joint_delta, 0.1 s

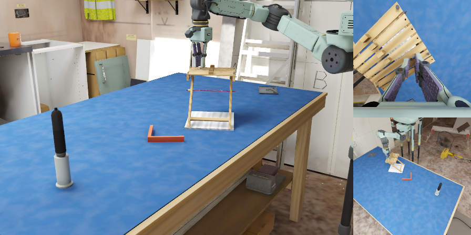R joints 25 111 -82 83 -70 100 -19, 740 183 231, 0 -1 -100, 99 -15 0, 12. Torso joints 612. Base. Camera -122 1554 529, 56 -77 -32, -81 -58 -1

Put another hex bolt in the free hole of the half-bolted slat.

R496487514499481519307499 B500500500
